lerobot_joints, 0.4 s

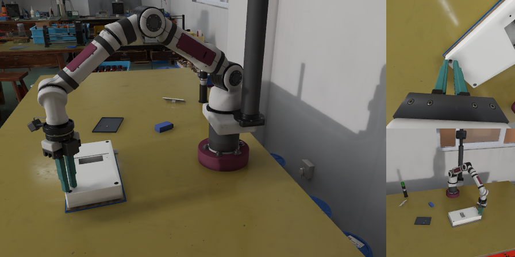R joints -19 51 76 -17 62 -135, 466 162 831, 0 0 -100, -68 -73 0, 12. Camera 314 918 1303, -20 -89 -41, -97 22 0
{"j1.pos": -19.1, "j2.pos": 50.6, "j3.pos": 76.1, "j4.pos": -16.6, "j5.pos": 62.4, "j6.pos": -134.9, "grip.pos": 15}

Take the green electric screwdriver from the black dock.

{"j1.pos": -19.2, "j2.pos": 46.7, "j3.pos": 74.9, "j4.pos": -18.6, "j5.pos": 68.7, "j6.pos": -136.8, "grip.pos": 15}
